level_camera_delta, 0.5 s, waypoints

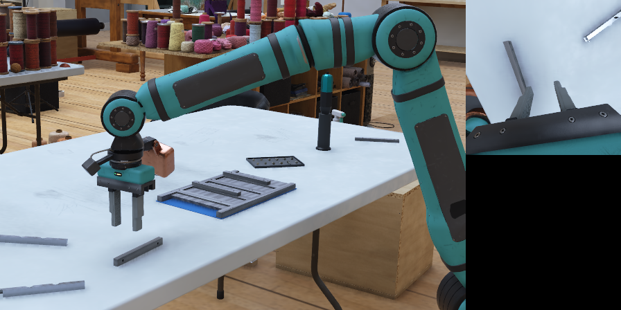R -201 522 1465, 1 100 1, -86 0 50, 42. Base. Camera 572, 1 25 97, 100 -2 0

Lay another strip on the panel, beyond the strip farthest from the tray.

R499505497500501500502 B500500500
